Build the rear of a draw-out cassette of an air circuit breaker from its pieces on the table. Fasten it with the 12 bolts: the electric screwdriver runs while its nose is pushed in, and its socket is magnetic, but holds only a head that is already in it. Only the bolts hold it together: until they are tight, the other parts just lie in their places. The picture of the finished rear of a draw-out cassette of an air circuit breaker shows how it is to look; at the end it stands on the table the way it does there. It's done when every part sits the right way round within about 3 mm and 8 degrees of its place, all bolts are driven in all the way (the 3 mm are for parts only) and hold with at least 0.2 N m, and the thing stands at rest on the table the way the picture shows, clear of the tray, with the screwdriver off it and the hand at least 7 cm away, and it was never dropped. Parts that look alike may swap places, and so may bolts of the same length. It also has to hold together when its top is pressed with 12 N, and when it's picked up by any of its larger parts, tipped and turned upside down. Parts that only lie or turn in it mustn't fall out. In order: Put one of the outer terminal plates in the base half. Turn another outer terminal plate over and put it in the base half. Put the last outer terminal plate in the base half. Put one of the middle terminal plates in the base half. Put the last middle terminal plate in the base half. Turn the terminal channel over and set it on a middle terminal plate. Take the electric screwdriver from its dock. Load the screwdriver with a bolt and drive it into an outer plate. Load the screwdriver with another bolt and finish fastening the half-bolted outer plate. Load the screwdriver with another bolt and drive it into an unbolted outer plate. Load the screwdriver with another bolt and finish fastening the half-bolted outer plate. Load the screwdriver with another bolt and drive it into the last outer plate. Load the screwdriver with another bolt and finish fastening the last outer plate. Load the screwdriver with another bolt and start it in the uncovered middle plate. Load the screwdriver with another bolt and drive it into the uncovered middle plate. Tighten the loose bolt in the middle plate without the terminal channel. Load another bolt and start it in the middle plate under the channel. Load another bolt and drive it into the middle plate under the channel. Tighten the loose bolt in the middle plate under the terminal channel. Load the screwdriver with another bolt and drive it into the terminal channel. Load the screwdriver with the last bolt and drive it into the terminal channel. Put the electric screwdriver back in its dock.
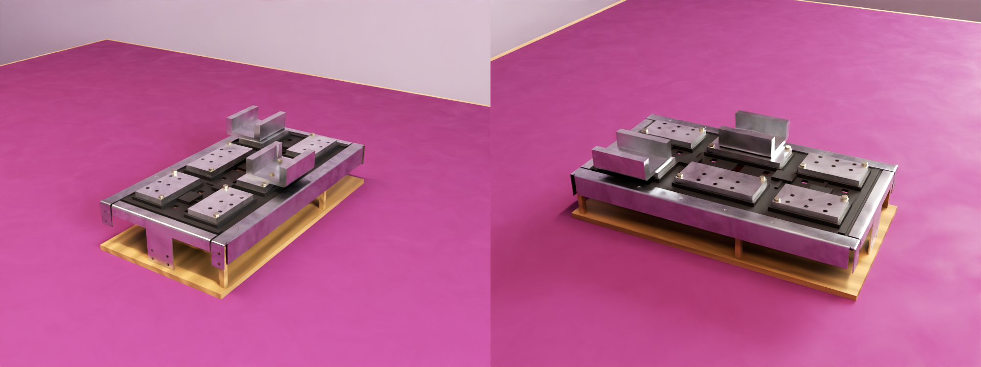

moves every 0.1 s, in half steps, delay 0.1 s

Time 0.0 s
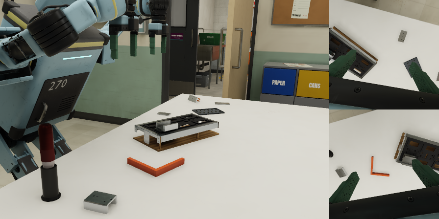C515 R466524504500600500540500592110e429504446 L493527601500600500540500592110e456475669

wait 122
L501500502
L502500506500498500500
L503498509497496499500
L505498515497494499500e490506512
L507498519497492499500
L508498523496492499500e488512519
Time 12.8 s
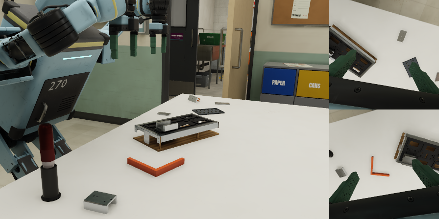C515 R466524504500600500540500592110e429504446 L493527603500600499537501593110e455476671

L510498528496490499500
L511498532496488499500e483518525
L510500535494488500500e480522526
L509502537491488499500e481526530
L509504537491488499500
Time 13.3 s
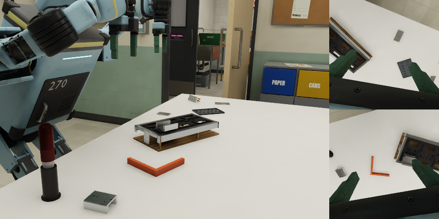C515 R466524504500600500540500592110e429504446 L496527611501600494528505596110e451481677

L509508537492488501500e485534529
L511514536491486503500
L510514535491488503500e486542526
L509518531491490503500
L508520527489490504500e494548524
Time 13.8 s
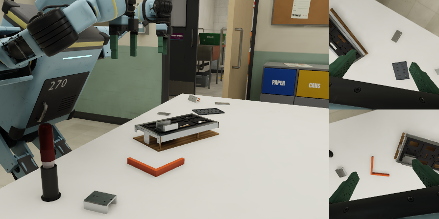C515 R466524504500600500540500591110e429504446 L498529621501599485516515598110e447492685

L508524523489490504500
L508526516489494504500e503554516
L509530507489496506500e510558511
L511530500489498506500e517556507
L511530494491500505500e522554501
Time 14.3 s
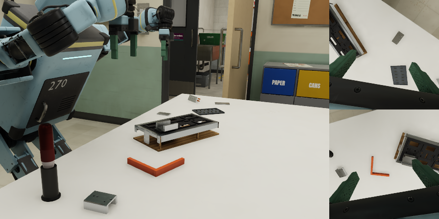C515 R466524504500600500540500592110e429504446 L500536626499596474509526596110e447507690

L510528488494502506500e528550496
L510530480494504506500e535550490
L511524473495508504500
L510524469498510505500
L511518466499510503500e543530478
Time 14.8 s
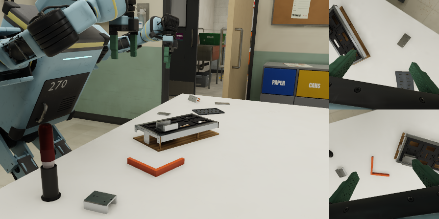C515 R466524504500600500540500591110e429504446 L503544622493594467510533594110e455520689

L512516462501510502500e540518475
Re500502500 L510512458504512501500e543510472
L510510458506512500500e544508469
L510502458508514497500e547504466
L509498459507512495500e541494466
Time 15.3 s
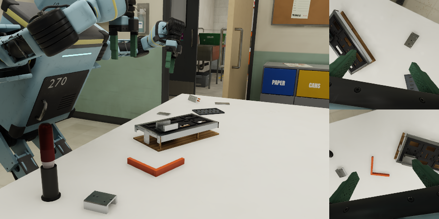C515 R466524504500600500540500592110e429504446 L506548612488595470519532593110e467526682

L508498463509512495500e537490468
L509496465511512494500e535482468
L508494469513510493500e534480469
Re498496501 L507492472513508493500e527478469
L506490476513508493500
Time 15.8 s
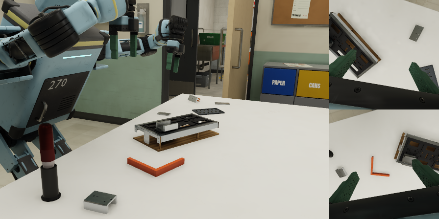C515 R466524504500600500540500592110e430505446 L509547602489598481531522593110e477522673

L507490478513508493500e520474474
Re500502500 L507490483511506494500
L507490485510504492500e512472481
Re503508501 L505494490510504492500
L505484490508504493500e505468485
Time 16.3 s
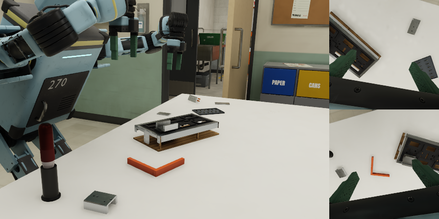C515 R466525504499600500540500591110e429504446 L511545597494600493537509592110e483517666

L502496493509502497500
L506488494506502494500e503476490
L503498497
L501496497503500497500
hold
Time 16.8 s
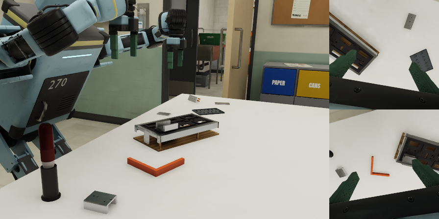C515 R466524504500600500540500591110e429504446 L512542595499600499540501592110e485512663

hold
hold
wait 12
L499504503500500500460
L497512510500500500460
L493526522500500500460
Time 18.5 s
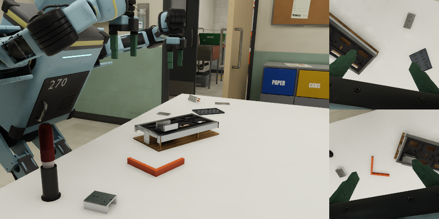C515 R466524504500600500540500591110e429504446 L512542595500600500540500592107e485511663

L489544536500500500461
L485558548
L483568555501502502500
L482576557
L480580558
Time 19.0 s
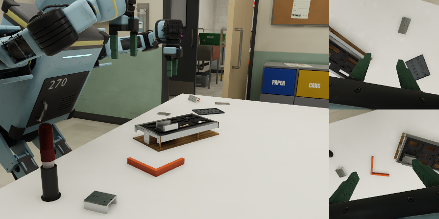C515 R466524504500600500540500592110e429504446 L509555605500600500540500592053e477518673

L480580556
L482582555
L484584550500502500500
L484586544
L486586539
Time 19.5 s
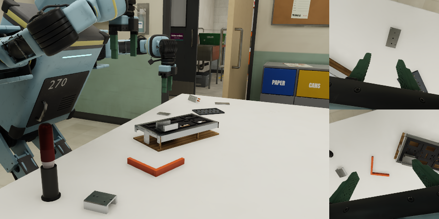C515 R466524504500600500540500592110e429504446 L503577620499600501541500591053e463524685

L489582529
L494572519
L498558511
L499542504
L500526500
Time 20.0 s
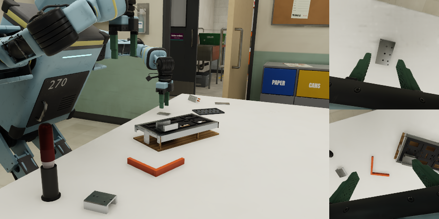C515 R466524504500600500540500591110e429504446 L501598627499600501541500591053e458526688

L498514501
L500506500
hold
hold
hold
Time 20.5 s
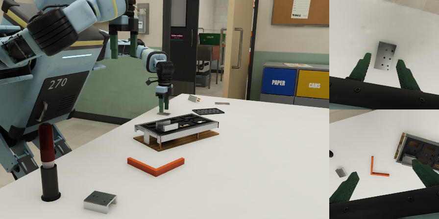C515 R466524504500600500540500592110e429504446 L501602627499600501541500591053e458526687

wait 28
L500502500
L500506500
L500512500
L500516500498502501500
L501516502
L501514502
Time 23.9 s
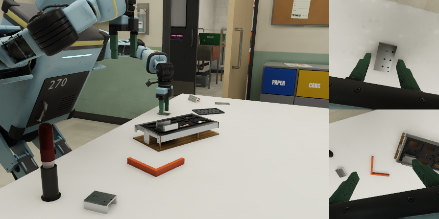C515 R466524504500600500540500592110e429504446 L501604627499600500542500591053e459527687

L500512500
L500508500
hold
hold
L500500500500500500460
